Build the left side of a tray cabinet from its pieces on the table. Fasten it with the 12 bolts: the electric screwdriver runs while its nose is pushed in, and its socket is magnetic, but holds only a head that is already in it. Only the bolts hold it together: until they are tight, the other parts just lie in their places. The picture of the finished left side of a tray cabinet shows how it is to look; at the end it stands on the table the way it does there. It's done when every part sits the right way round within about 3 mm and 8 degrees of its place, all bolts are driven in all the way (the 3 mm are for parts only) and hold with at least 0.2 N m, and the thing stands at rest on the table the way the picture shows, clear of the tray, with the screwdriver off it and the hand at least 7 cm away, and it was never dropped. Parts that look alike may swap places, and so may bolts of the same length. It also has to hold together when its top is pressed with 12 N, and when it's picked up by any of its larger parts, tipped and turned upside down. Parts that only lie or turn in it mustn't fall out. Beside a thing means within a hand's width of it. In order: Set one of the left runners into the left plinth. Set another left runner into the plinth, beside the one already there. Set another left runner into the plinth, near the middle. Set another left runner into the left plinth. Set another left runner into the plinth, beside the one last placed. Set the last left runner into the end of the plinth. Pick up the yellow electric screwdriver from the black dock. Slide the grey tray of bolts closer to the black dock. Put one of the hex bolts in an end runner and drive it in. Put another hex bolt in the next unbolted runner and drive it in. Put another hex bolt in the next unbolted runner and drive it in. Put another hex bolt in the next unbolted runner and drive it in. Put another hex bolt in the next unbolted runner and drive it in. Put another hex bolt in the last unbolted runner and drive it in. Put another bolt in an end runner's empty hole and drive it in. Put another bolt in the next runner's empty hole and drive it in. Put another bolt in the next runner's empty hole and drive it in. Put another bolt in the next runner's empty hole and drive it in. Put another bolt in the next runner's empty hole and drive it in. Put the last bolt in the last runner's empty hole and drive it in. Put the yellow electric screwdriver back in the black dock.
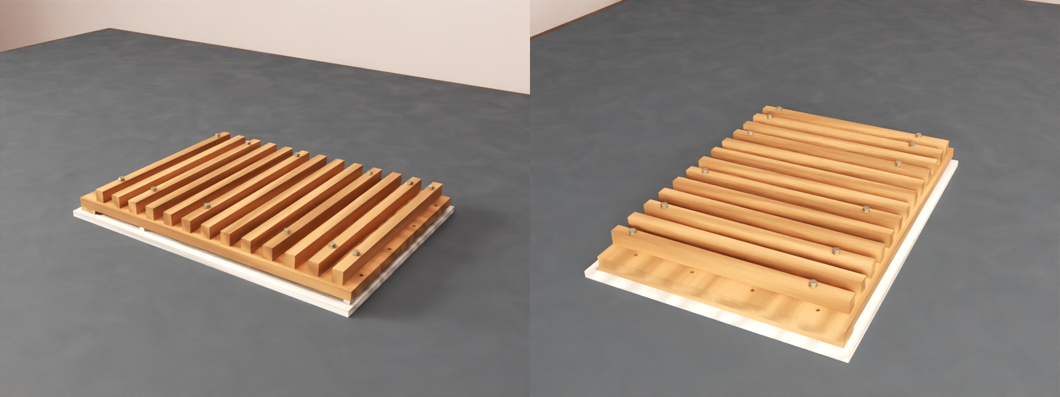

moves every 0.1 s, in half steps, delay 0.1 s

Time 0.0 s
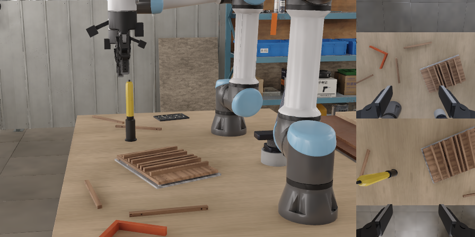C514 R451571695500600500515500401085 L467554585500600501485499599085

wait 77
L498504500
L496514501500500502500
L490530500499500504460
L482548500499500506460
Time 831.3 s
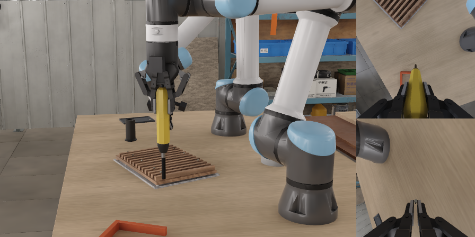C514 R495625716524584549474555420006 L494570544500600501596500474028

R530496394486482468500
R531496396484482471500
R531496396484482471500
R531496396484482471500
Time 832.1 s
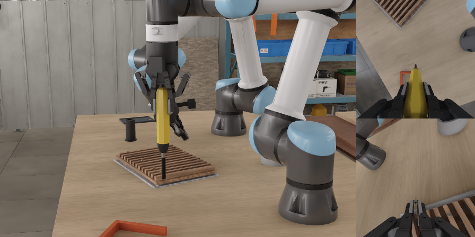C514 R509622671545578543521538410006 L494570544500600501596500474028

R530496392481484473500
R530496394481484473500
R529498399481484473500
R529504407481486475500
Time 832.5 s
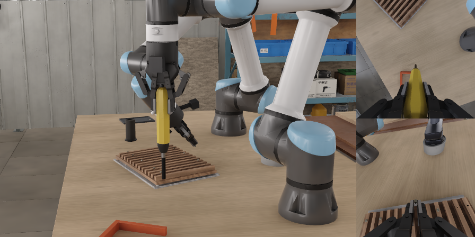C514 R516620647554574540539520410006 L494570544500600501596500474028

R527510417484490479500
R519516439487494484500
R509518464492496489500
R504520481
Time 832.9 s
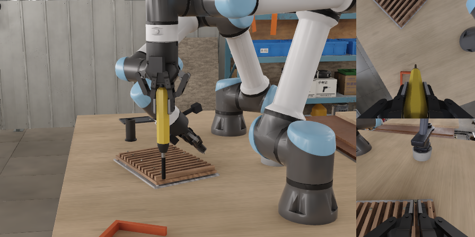C514 R521622631561570537549503413006 L494570544500600501596500474028

R501514494
R500508498498502498500
hold
hold
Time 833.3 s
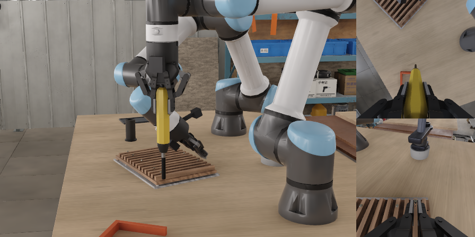C514 R522625628563569536550500413006 L494570544500600501596500474028

hold
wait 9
R498502500
R498506500
R498508500
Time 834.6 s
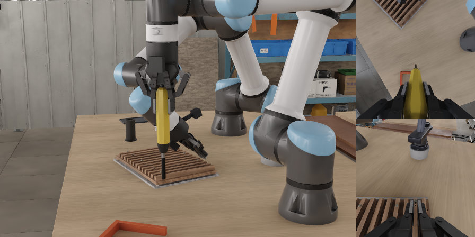C514 R522625628563569536549500413006 L494570544500600501596500474028

R498508500
R496508501
R498508500
R500506500
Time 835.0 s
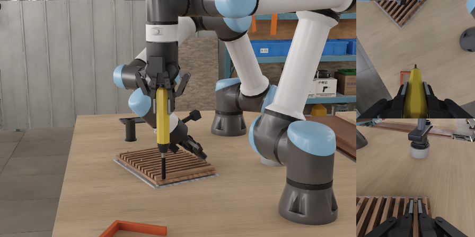C514 R521627628563569536549500413006 L494570544500600501596500474028

hold
hold
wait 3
R502500498502500502500
hold
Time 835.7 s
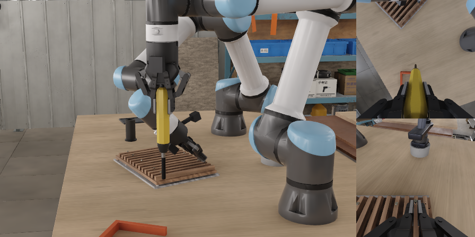C514 R521627628563569536549500413006 L494570544500600501596500474028

hold
hold
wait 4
R500502500
hold
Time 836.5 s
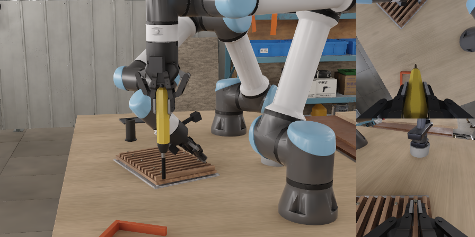C514 R522627628562569536549501413006 L494570544500600501596500474028

R500502500
R500502500
R500504500
hold
R500502500
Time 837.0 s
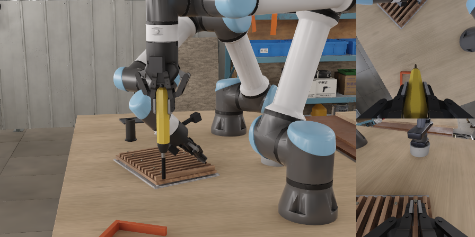C514 R522628628562569536549501413006 L494570544500600501596500474028

R500502500
R500504500
hold
hold
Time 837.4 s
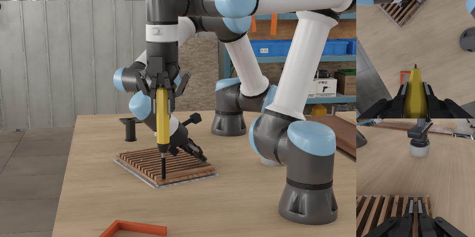C514 R522629628562569537549501413006 L494570544500600501596500474028

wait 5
R500502500
hold
hold
hold
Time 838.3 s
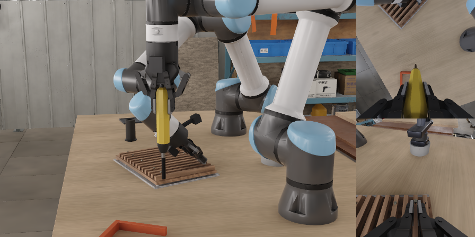C514 R522629628562569537549501413006 L494570544500600501596500474028

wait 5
R500500500500500500506
L501498506500502500500
L505500513500504500500
L510502529500508500500
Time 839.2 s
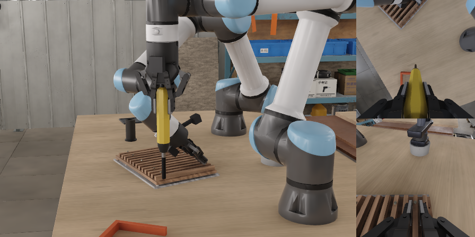C514 R522629628562569537549501413012 L494570545500600501596500473028

L515504546500512500500
L523506565500518500500
L529510578500522500500
R500496500 L531508584502522500500
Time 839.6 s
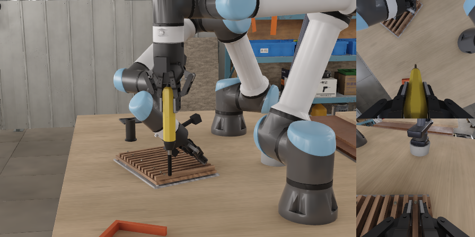C514 R522629628562569537549501413012 L498572556500600500593500462028

R500492500 L533508587502522500500
R498484502500500502500 L534508589502524500500
R498474509 L532510590502524500500
R494470524503504504500 L530510590502524500500
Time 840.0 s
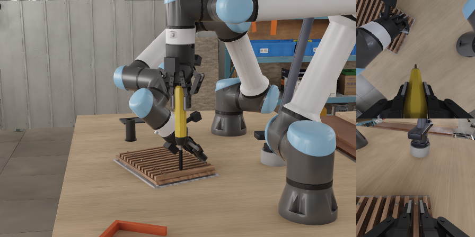C514 R521627628562569537549502413012 L506575576501600500584500446028

R492474540506508509500 L530510590502524500500
R483484560509510513500 L532510590502524500500
R475494580511512516500 L531510588502522500500
R472500595514516520500 L532510590502522500500
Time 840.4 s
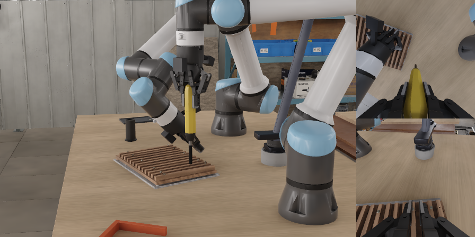C514 R518622639559572536543510410012 L513577595501600500573499432028

R473502599512518522500 L532510590502524500500
R473502599512518522500 L532508590502524500500
R471502601512518522500 L532510590504524499500
R471502601512516522500 L528508582504522499500
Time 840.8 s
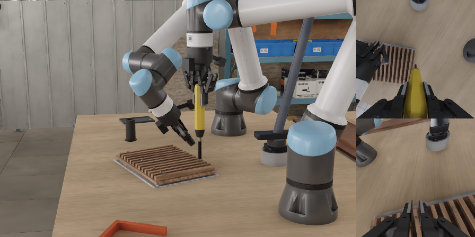C514 R512623661553577535528524407012 L520580615501600500560499420028

R471502603512518522500 L524508573502518500500
R471500603513518524500 L519506555502514500500
R471500601513518524500 L513502536502510500500
R469502604512520522500 L508498521
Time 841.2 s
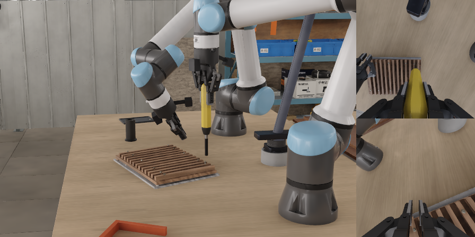C514 R506623683545582535509535407012 L525582629502600501549500413028

R470504606510520522500
R471504603510518522500
R473502601510520522500
R473500603510520522500
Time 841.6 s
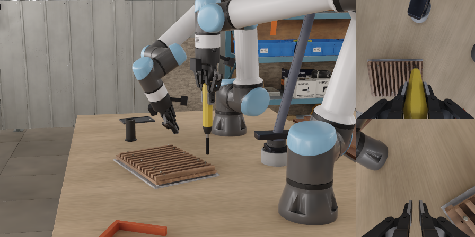C514 R500624707538586534488541410012 L526582631502600502548500412028

R469500604509520523500
R467500604509520523500
R469500602508520521500
R471500601508520521500
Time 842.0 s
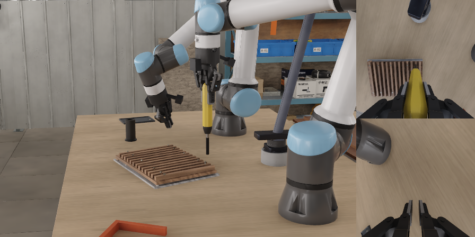C514 R493624729529590533467542416012 L526582631502600502548500412028

R473502603509522523500
R473502603507522523500
R471500603506520521500
R472500605506522521500
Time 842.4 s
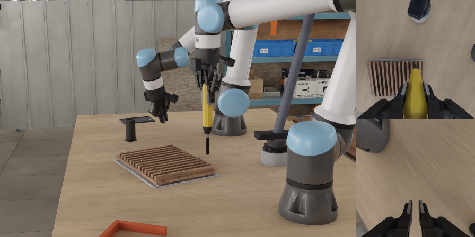C514 R488625752521592532446538425012 L526582631502600501548500413028

R472500605506522521500
R471500603506522521500
R469500604504522522500
R467502604504522522500
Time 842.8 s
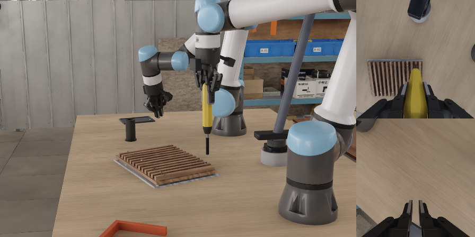C514 R482625775513594532429531437012 L526582631502600501548500412028

R467502602504522522500
R469504602502522522500
R471504601502524522500
R469504602502524522500
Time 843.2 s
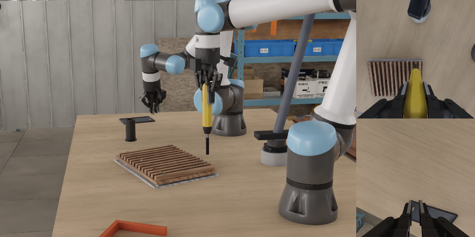C514 R475626798503595531415519451012 L526582631502600501548500412028

R467502602500522520500
R470502598500520518500
R474502587499518516500
R479502567501514514500
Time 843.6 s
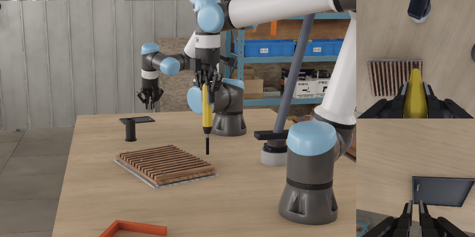C514 R469627819496595530406506466012 L526582631502600501548500412028

R484500544500510510500
R489500527501506506500
hold
hold
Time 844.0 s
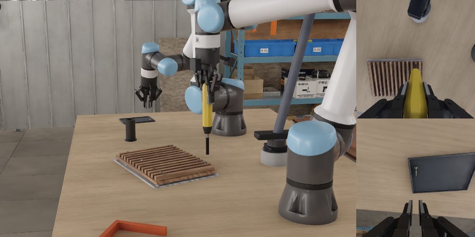C514 R467627827492595530404501473012 L526582631502600501548500412028

hold
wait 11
L498500500
L498504498
L497506496
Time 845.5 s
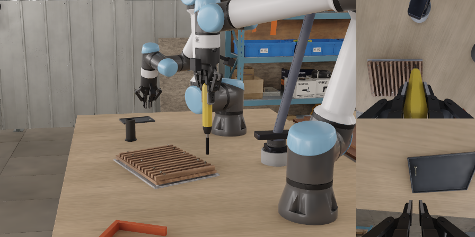C514 R467627827492595530404501472012 L526582631502600501548500412028

L495506497
L495506497
L497508496
L497508496
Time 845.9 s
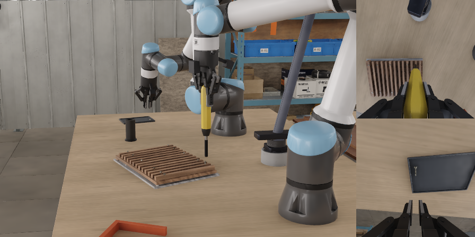C514 R467627827492595530404501472012 L525584630502600501548500413028

L497506496
L498504498
L498504500
L500502500
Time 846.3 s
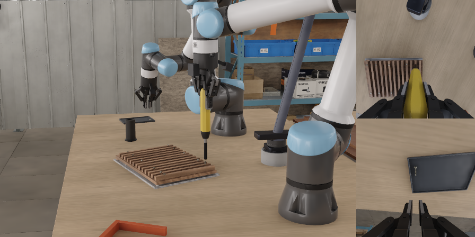C514 R467627827492595530404501472012 L524585629502600501548500412028

hold
L500498500
hold
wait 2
L500502500
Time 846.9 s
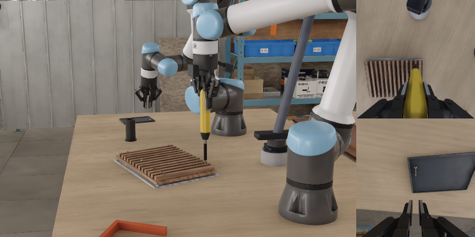C514 R467627827492595530404501472012 L524586629502600501548500412028

L500504500
L500506500
L500506500
L500508500
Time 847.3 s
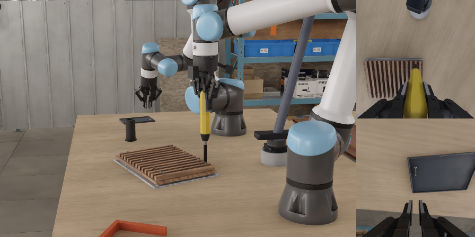C514 R467627827492595530404501472012 L524587629502600501548500413028

hold
hold
hold
L502504500
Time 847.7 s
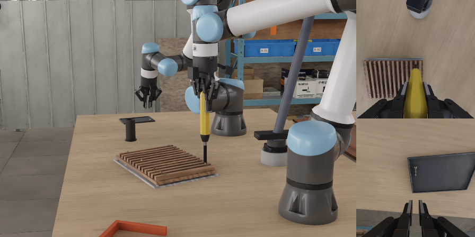C514 R467627827492595530404501472012 L524588630502600501548500413028

hold
L500506500
hold
hold
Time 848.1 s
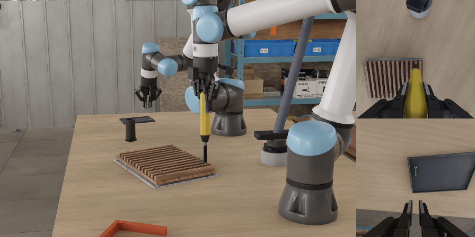C514 R467627827492595530404501472012 L524588630502600501548500412028

hold
hold
L502506500
hold
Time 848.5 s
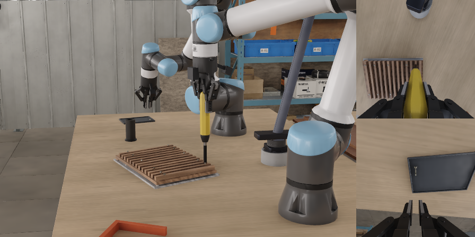C514 R467627827492595530404501472012 L524588630502600501548500413028

hold
hold
hold
hold
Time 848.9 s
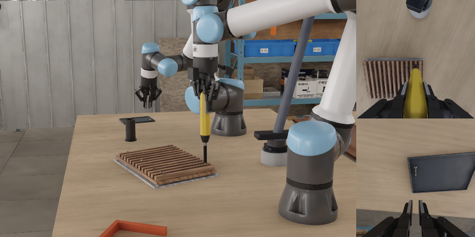C514 R467627827492595530404501472012 L524588630502600501548500413028

hold
hold
hold
hold
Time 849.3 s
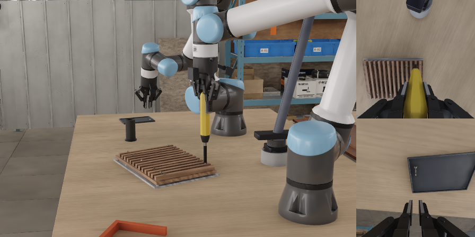C514 R467627827492595530404501472012 L524588630502600501548500413028

L500506500
hold
hold
hold
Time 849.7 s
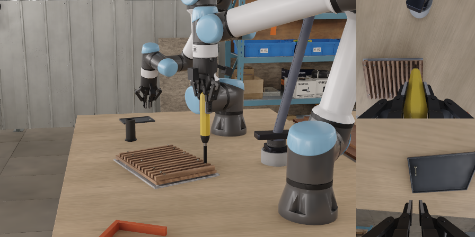C514 R467627827492595530404501472012 L524589630502600501548500413028

hold
L502506498
hold
hold
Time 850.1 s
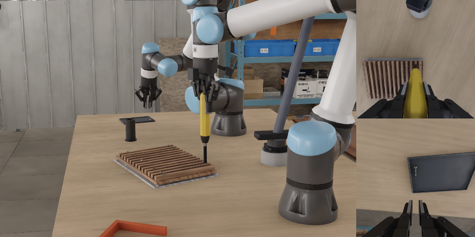C514 R467627827492595530404501472012 L524589629502600502548501412028

hold
L500506500
hold
hold
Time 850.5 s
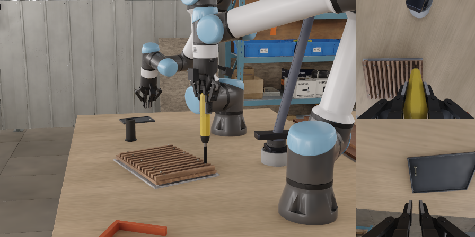C514 R467627827492595530404501472012 L524589629502600502548501413028

hold
hold
hold
L502506500
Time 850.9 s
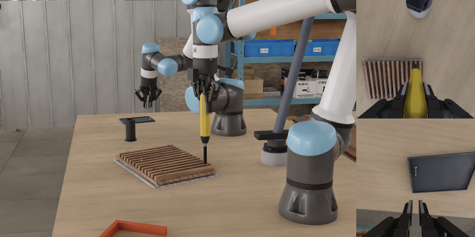C514 R467627827492595530404501472012 L524589629502600502548501413028

hold
hold
hold
L500506500
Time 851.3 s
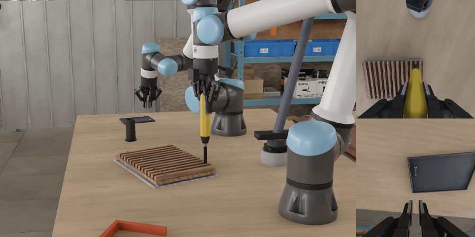C514 R467627827492595530404501472012 L524589629501600502548501413028

hold
hold
hold
hold
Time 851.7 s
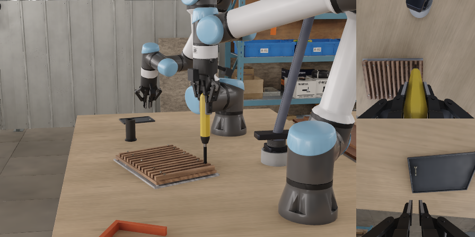C514 R467627827492595530404501472012 L524589630502600501548501413028

hold
L500506500
hold
hold
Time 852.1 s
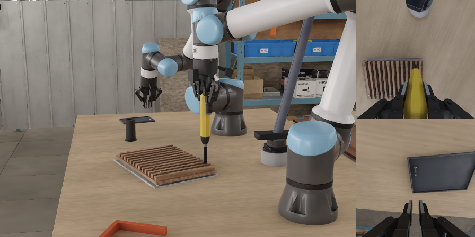C514 R467627827492595530404501472012 L524590630502600501548500413028

hold
hold
L502506500
hold
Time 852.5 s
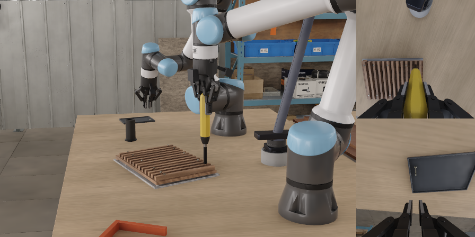C514 R467627827492595530404501472012 L524590630502600501548500413028

hold
L500506498
hold
hold
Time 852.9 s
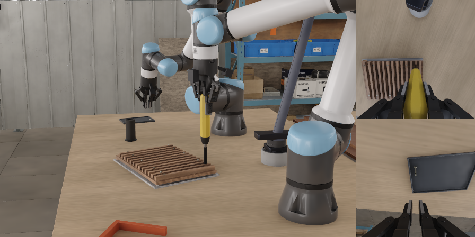C514 R467627827492595530404501472012 L524590629502600502548501412028

hold
hold
L500506500
hold
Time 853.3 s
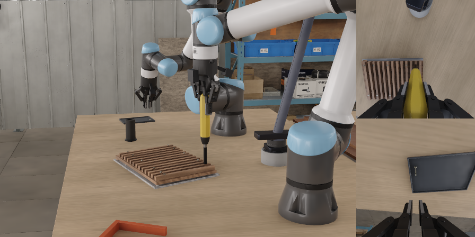C514 R467627827492595530404501472012 L524590629502600502548501413028

hold
L502506500
hold
hold
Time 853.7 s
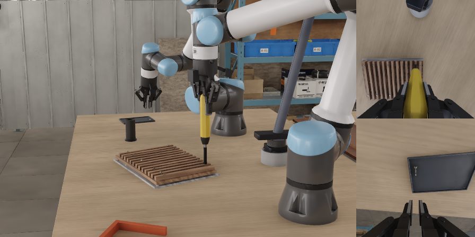C514 R467627827492595530404501472012 L524590630502600502549501413028

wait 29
R500500498502500500500 L500498500
R502502491506500501500 L498474500
R505506483514498499503 L498460500
R508510470524498497500 L500460500
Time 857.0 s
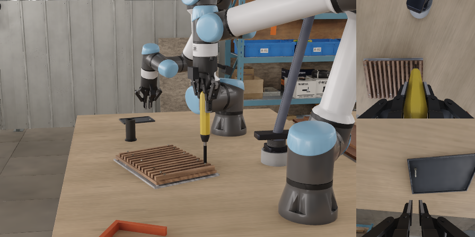C514 R467627826492594534404501472012 L524587630502600502548501413028

R510516457532498498494 L500474498
R511520453536498497500 L494486491
R512524457534498497500 L490490478
R508522468526498499500 L482486461
